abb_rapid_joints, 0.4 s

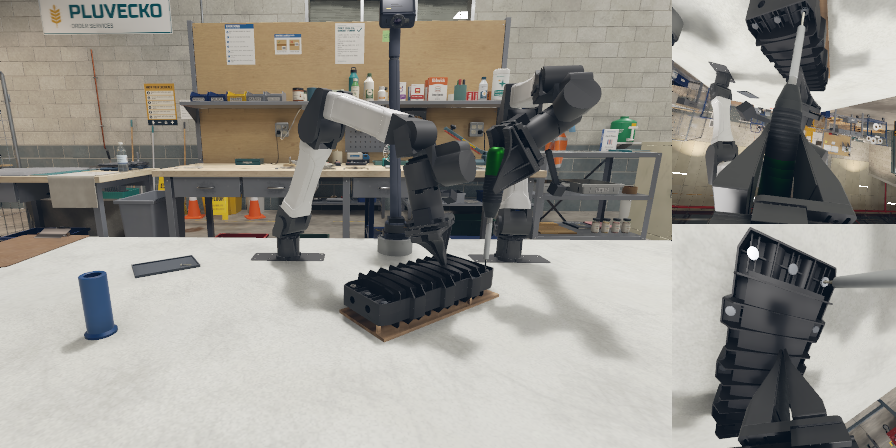R joints 46 27 80 58 87 72, 331 48 86, 14 21 -97, 42 87 25, 2. L joints 10 -13 103 69 37 -64, 302 146 224, 9 -82 -56, 99 10 1, 35. Camera 1019 -143 312, -97 -3 -22, -3 100 0
T_ROB_R: MoveAbsJ [45.5,27.3,80.1,58.4,87.1,71.9], vmax, fine, tool0;
T_ROB_R: g_MoveTo 2.4;
T_ROB_L: MoveAbsJ [9.5,-13.1,102.5,68.7,37.0,-64.1], vmax, fine, tool0;
T_ROB_L: g_MoveTo 35.2;

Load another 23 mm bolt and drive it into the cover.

T_ROB_R: g_MoveTo 2.5;
T_ROB_L: g_MoveTo 24.9;
